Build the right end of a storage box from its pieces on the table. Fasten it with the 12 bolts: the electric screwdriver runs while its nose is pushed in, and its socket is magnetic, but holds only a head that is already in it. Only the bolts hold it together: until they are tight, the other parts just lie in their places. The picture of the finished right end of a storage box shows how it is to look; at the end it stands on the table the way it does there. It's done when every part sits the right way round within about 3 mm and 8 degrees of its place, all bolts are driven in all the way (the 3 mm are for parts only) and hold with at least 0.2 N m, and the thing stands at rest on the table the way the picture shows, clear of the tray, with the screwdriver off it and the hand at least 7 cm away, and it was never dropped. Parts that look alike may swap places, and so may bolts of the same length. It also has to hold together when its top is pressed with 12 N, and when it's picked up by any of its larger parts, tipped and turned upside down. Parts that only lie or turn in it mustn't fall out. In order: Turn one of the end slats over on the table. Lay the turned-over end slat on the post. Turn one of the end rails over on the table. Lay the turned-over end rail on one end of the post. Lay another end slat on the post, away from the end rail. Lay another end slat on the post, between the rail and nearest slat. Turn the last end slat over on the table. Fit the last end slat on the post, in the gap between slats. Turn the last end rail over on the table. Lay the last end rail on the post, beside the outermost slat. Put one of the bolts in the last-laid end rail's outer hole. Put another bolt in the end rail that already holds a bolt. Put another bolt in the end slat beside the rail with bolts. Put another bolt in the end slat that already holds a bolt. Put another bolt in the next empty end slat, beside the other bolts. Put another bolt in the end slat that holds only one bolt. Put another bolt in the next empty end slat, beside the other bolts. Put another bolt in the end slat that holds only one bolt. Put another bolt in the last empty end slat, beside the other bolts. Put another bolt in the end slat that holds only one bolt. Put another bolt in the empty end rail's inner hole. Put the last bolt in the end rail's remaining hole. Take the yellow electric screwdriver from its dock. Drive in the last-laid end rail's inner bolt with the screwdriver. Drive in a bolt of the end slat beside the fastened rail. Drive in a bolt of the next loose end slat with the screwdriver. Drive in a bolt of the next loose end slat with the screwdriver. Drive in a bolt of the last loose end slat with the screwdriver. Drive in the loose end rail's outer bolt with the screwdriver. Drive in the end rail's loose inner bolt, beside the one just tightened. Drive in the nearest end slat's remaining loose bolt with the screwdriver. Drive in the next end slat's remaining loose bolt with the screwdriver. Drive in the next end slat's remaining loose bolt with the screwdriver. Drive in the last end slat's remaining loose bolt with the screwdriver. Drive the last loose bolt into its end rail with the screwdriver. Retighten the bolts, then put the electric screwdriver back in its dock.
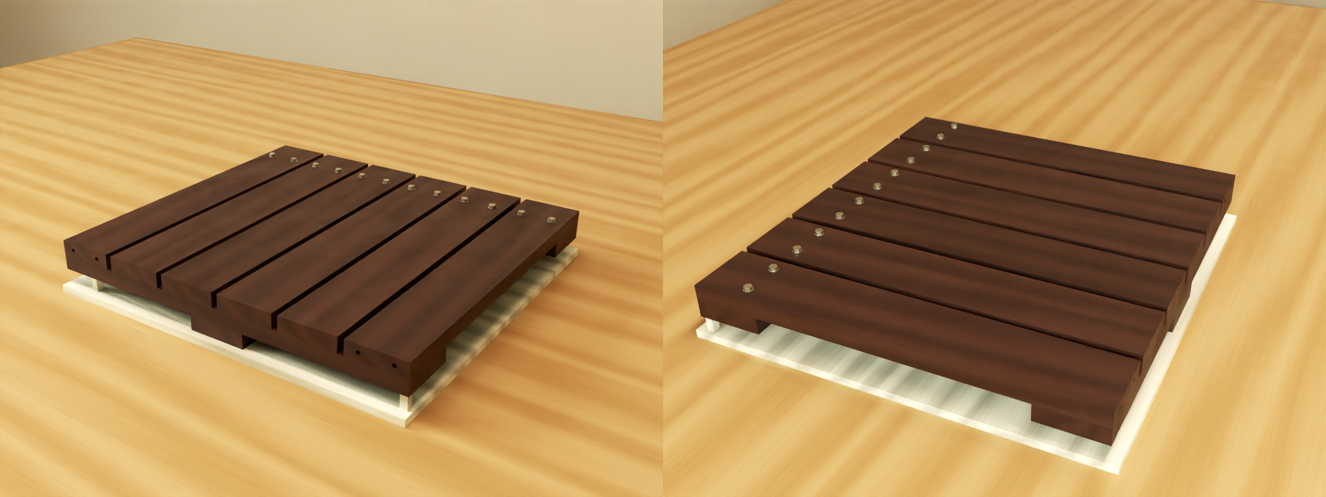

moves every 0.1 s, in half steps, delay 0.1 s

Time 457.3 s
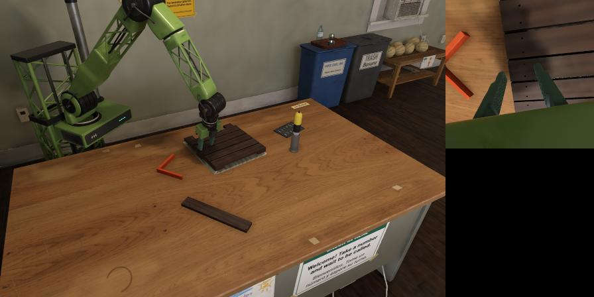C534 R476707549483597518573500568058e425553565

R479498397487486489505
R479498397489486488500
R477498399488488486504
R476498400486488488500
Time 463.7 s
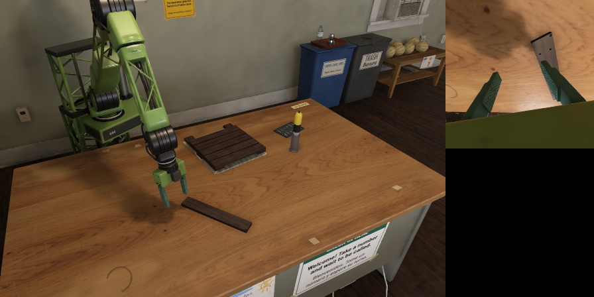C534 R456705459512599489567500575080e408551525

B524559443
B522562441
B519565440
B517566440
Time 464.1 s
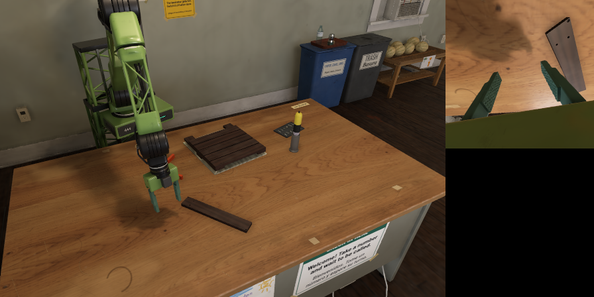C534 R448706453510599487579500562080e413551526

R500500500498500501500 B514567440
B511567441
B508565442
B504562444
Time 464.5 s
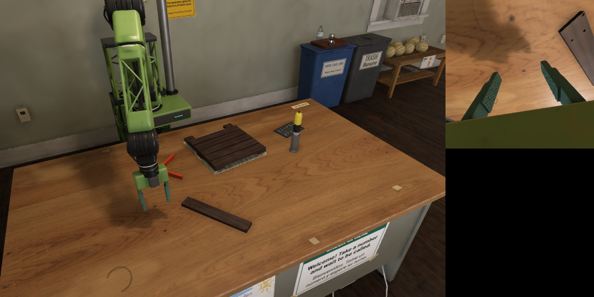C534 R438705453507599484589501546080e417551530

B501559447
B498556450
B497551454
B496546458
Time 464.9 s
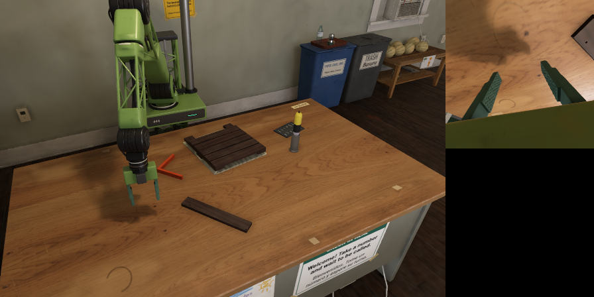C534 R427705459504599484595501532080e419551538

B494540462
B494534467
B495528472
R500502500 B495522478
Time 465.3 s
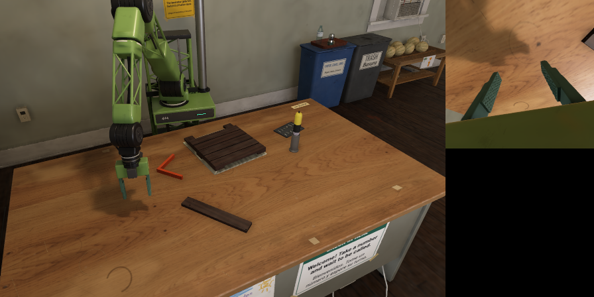C534 R418705465503599483598501521080e420551545

B496516484
B498511490
hold
hold
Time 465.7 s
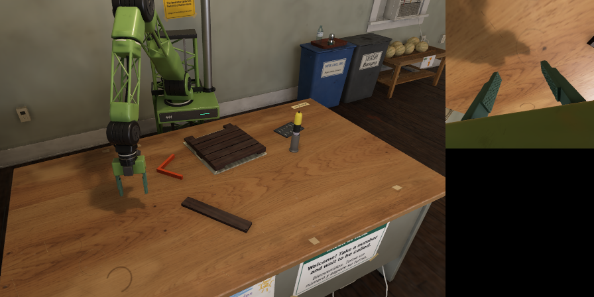C534 R415705468502599483599501517080e420551549

hold
hold
hold
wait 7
R507502503506510501500
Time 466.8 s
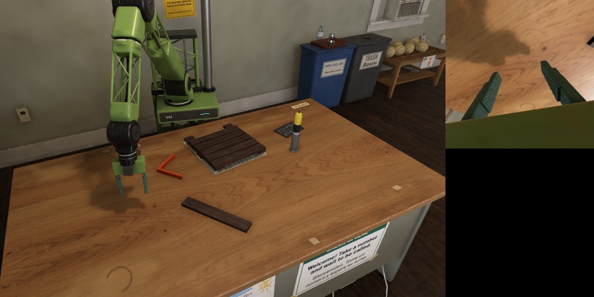C534 R415705468502599483599501517080e420551549

R518504505511522502500
R529506506516536501500
R536506509522546499503
R541506510525550497500
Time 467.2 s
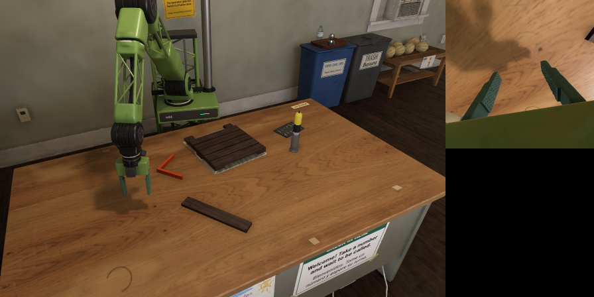C534 R418706469499600490600501501080e423553547

R546506509524552495500
R547506511524552493496
R550508509524552488495
R549508507522552487500
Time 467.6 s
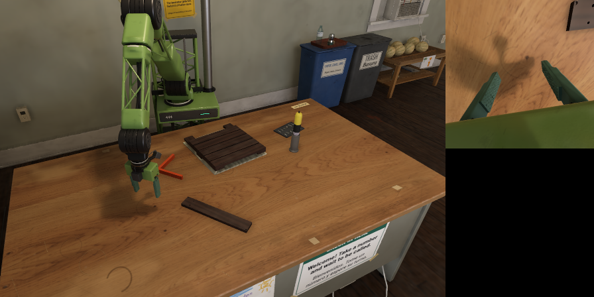C534 R428707472502600509593501462082e428557542

R550506509520554486500
R551506506519554482500
R551504503518552480500
R552504500515552480500
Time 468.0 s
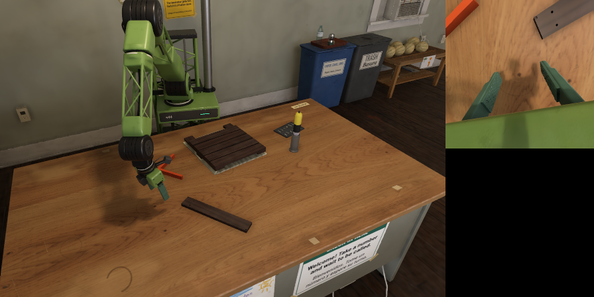C534 R440709473519596520570501429078e429562538

R554502501512552479503
R552502500510554476500
R552504497509554474500
R553504495506552474495
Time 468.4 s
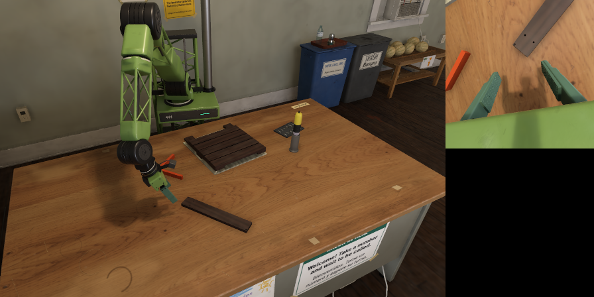C534 R451709473541590517536501407080e427564537

R554502494502552474500
R547502494500550476500
R543500494498548477500
R539500492497546478500
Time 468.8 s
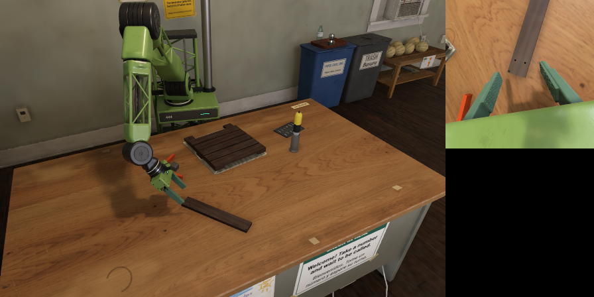C534 R463710472560580500498501400075e427564537

R536500492493542480500
R532504490493540483500
R529518492494534485503
R523534494494528487500
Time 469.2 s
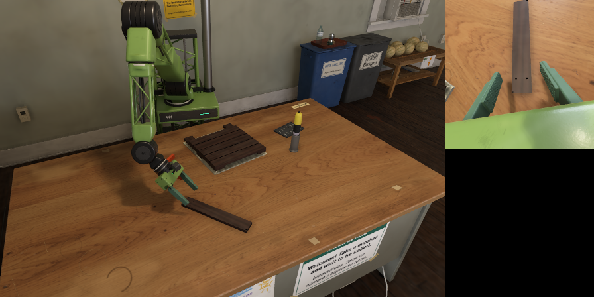C534 R471710470568569476466501406075e429563537

R512542496495518493495
R503536500
R500522500499502498500
R500510500
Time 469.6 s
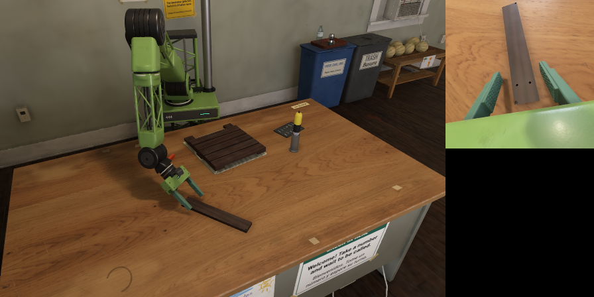C534 R474718469568565465453501412074e431569533

hold
hold
hold
hold
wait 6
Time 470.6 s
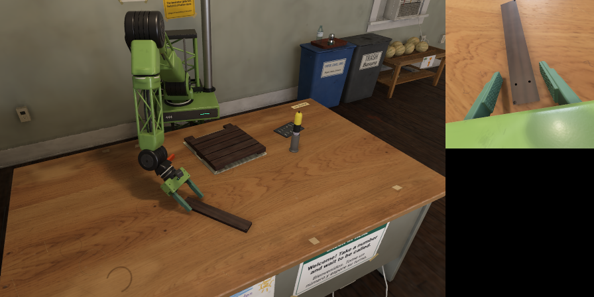C534 R474719469568564464453501412074e431570532

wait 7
R500502500500500500485
R500508497
R500512497500500500484
R500512497
R500508500500500500460
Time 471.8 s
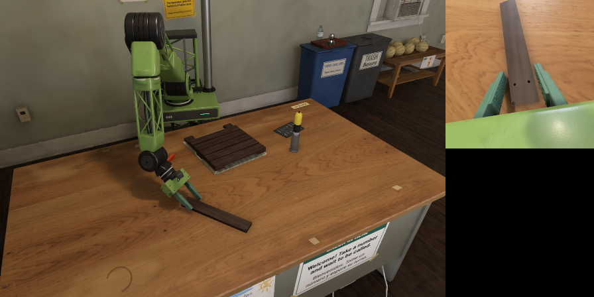C534 R475720469568564464453501412054e431571531

R500506500500500500460
R500502500500500500490
R500502500500500500490
R500496500501500502490
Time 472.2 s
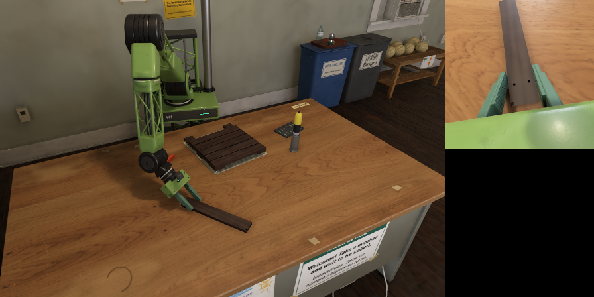C534 R475721469568564464453501412047e431572530

R500476503503500505500
R501454504505500511500
R500436503510500517500
R500434500513500522500
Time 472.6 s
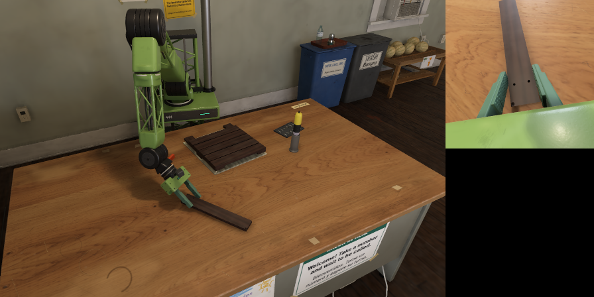C534 R475716469565568466453501412047e433566535

R500436497513500525500
R503442498512500524500
R503450498511500522500
R503456498511500519500
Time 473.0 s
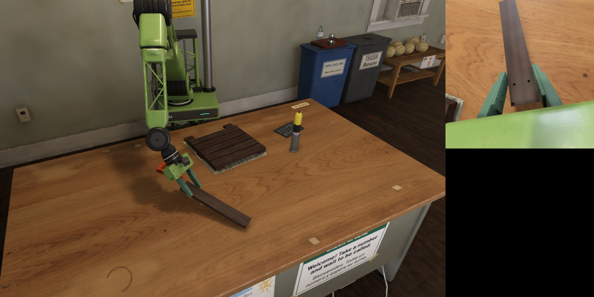C534 R475703469552581473453501412047e438553547

R506460498511500519500
R507458495511500519500
R508460497511500519500
R506464498509500520500
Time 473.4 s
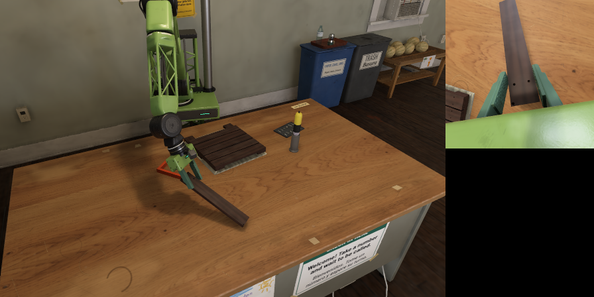C534 R476693468539590480453501412047e443547554

R506462498509500520500
R509456496512500521500
R510454493516500526500
R513450494516500530500
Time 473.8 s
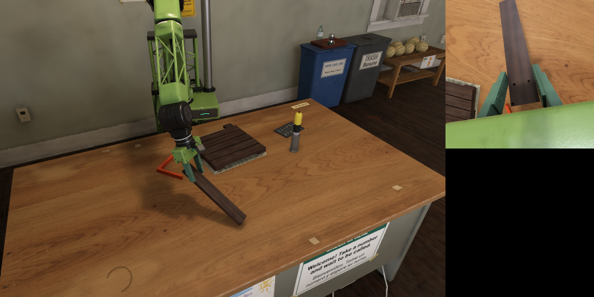C534 R477685468524596488453501412047e449544558

R514450492516500533500
R516450491519500533500
R517452490520500535500
R520456491519500538500
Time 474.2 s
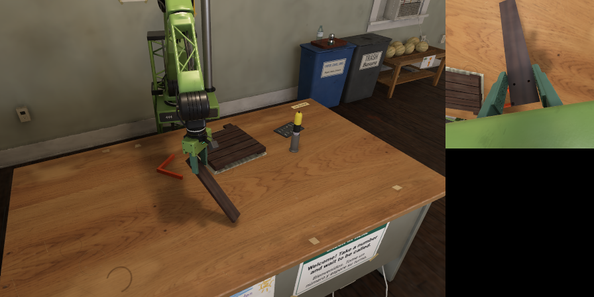C534 R480673466501600501452501412047e457545558

R525462490519500538500
R524470488520500535500
R524478488520500535500
R526482489521500537500
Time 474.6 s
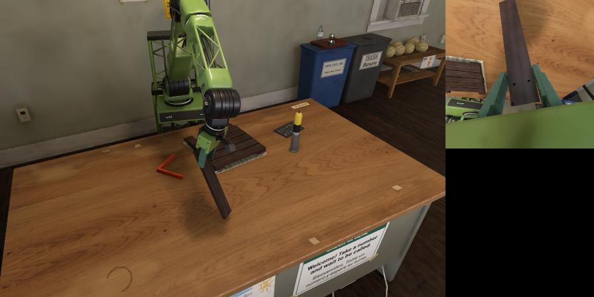C534 R485665463473595515452500412047e469553553

R528492488523500535500
R525502487520500532500
R517512490515500524500
R513516494509498516500
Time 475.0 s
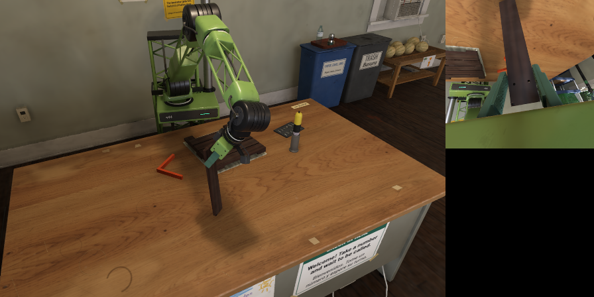C534 R490662460450582528451500413047e481568543

R506512498506498508500
hold
hold
hold
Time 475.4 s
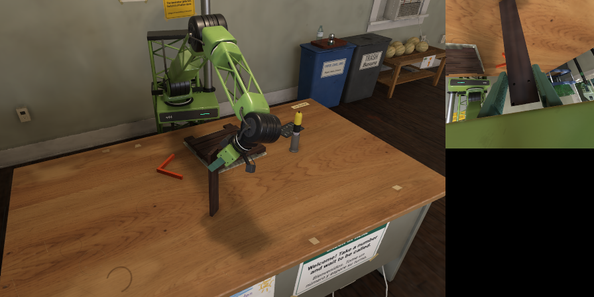C534 R492664460444576531452501412047e485575539

hold
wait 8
R500502500
R502506499499502498500
R502510499
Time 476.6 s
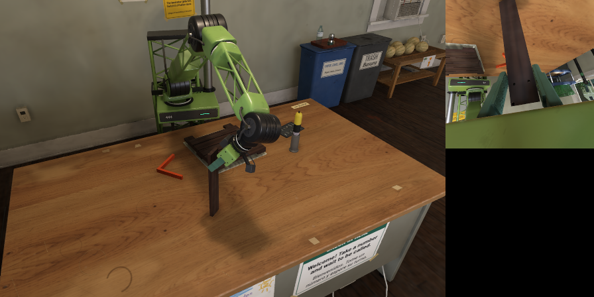C534 R492665460444577531452501412047e485575539

R500510500
R500508500
R500506500
R500506500
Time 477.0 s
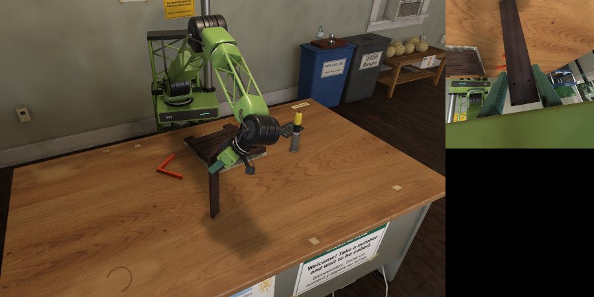C534 R492667459445577531451501413047e485575539

R501504502
R501506502
R500508500
R500500500
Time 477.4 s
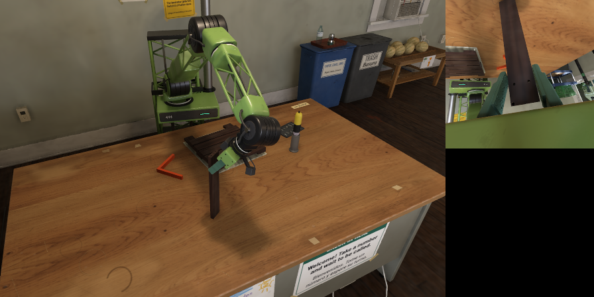C534 R492667460444577531451500413047e485575539

hold
hold
R500500500
hold
hold
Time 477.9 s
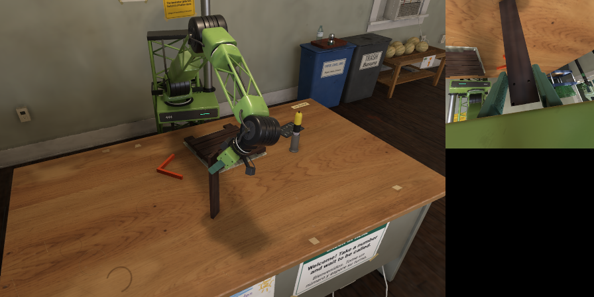C534 R492667460445577531451500413047e485575539

R500500500500500500523
hold
hold
hold
hold
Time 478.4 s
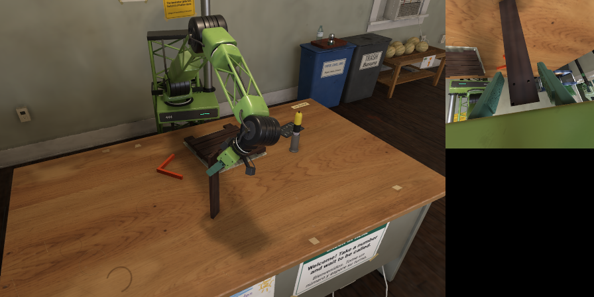C534 R492667460445577531451500413071e485575539

R500502500496500491500
R500504500489500481504
R497502500484500470500
R502506499479500461500
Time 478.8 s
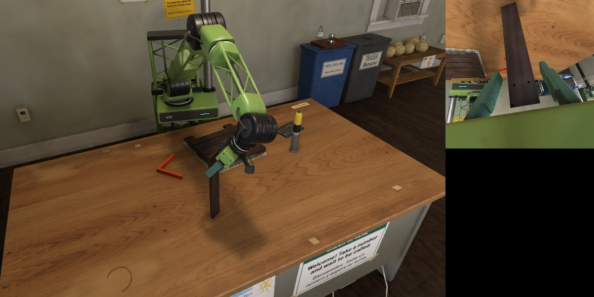C534 R492668460450582528451500413074e483572541

R503506498475500454500
R503504498471500449505
R504502495470500448500
R505498497471500449503
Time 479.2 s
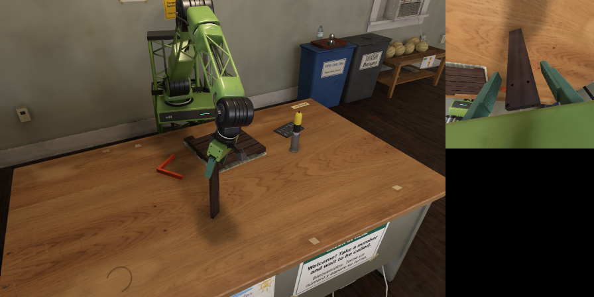C534 R492669459479597512452501412079e472557550

R506498498474500450500
R503498498474500450500
R503496498476500456500
R503494498479500463500
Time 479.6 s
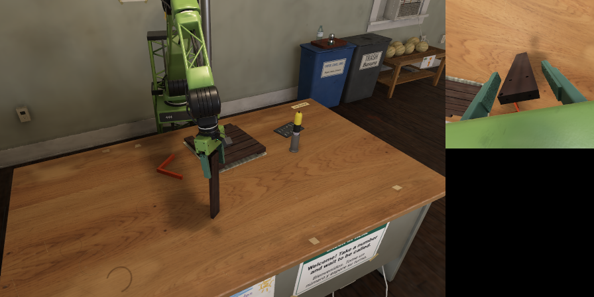C534 R493669459516598493452501412082e459545558

R502496499481500467500
R502494499482498468505
R500492500484498470500
R502496499484500470500
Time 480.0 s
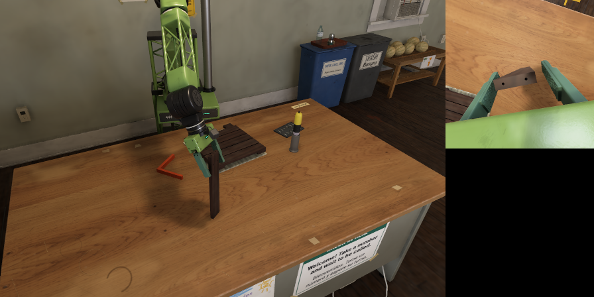C534 R494667458540589479453501412082e451541562

R502496499485500472500
R500494500485500472500
R500492500484500470500
R500490500484500470503
